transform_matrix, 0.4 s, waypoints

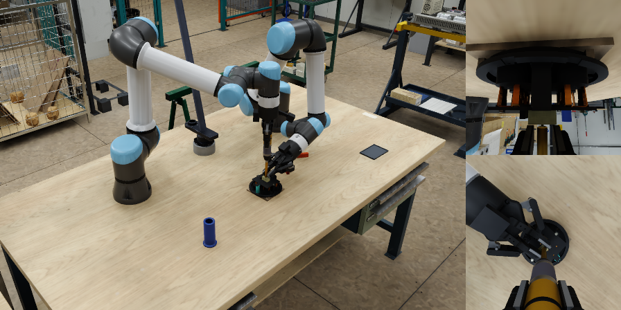R 402 -25 230, -1 2 -100, 64 -76 -2, 30. L 404 -3 82, -3 -92 -39, 100 -3 0, 19. Camera 1393 -1133 1067, -62 59 -52, 68 73 0
right matrix: 0.764 0.645 -0.006 0.402 0.645 -0.764 0.020 -0.025 0.008 -0.019 -1.000 0.230; gripper: 0.030
left matrix: 0.010 0.999 -0.030 0.404 0.394 -0.032 -0.918 -0.003 -0.919 -0.003 -0.394 0.082; gripper: 0.019

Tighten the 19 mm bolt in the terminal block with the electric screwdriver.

right matrix: 0.770 0.638 -0.003 0.402 0.638 -0.770 0.005 -0.025 0.001 -0.006 -1.000 0.226; gripper: 0.000
left matrix: 0.011 0.999 -0.032 0.404 0.402 -0.033 -0.915 -0.003 -0.916 -0.003 -0.402 0.079
